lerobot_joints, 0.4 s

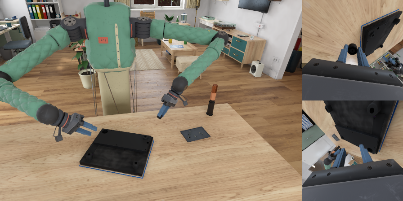R joints 58 48 -68 99 -68 61 -131, 761 -119 149, -11 76 -64, -29 -64 -71, 43. L joints 78 71 -103 123 87 -37 87, 628 259 108, 21 -56 -80, 59 -58 56, 28. Torso joints 708. Base. Camera 1531 21 758, -84 17 -51, 19 98 1
{"right_j1.pos": 57.6, "right_j2.pos": 47.6, "right_j3.pos": -68.1, "right_j4.pos": 98.6, "right_j5.pos": -68.3, "right_j6.pos": 60.8, "right_j7.pos": -130.7, "right_grip.pos": 39, "left_j1.pos": 78.3, "left_j2.pos": 70.6, "left_j3.pos": -103.3, "left_j4.pos": 122.6, "left_j5.pos": 86.7, "left_j6.pos": -36.9, "left_j7.pos": 87.4, "left_grip.pos": 26, "t1.pos": 708.0, "forward.pos": 0.0, "left.pos": 0.0, "turn_left.pos": 0.0}

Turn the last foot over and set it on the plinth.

{"right_j1.pos": 48.9, "right_j2.pos": 48.5, "right_j3.pos": -60.1, "right_j4.pos": 99.9, "right_j5.pos": -54.6, "right_j6.pos": 54.9, "right_j7.pos": -137.0, "right_grip.pos": 42, "left_j1.pos": 74.0, "left_j2.pos": 65.4, "left_j3.pos": -98.9, "left_j4.pos": 119.7, "left_j5.pos": 102.7, "left_j6.pos": -25.6, "left_j7.pos": 67.5, "left_grip.pos": 0, "t1.pos": 706.9, "forward.pos": 0.0, "left.pos": 0.1, "turn_left.pos": 0.0}
